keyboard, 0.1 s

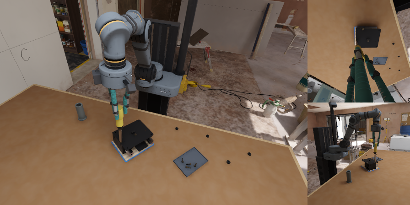R -102 431 463, -1 100 1, 14 -1 99, 34. Base. Camera 704, 5 63 78, 100 -8 0

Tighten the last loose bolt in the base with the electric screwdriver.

> w1 x34
